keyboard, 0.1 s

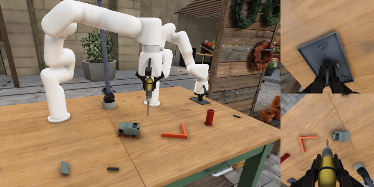R 48 201 691, 0 100 0, -99 0 13, 31. L 515 450 1208, 7 100 2, -100 7 -4, 5. Camera 480, 1 33 94, 100 -3 0

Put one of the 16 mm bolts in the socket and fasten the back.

R> x31 L> s1 z3
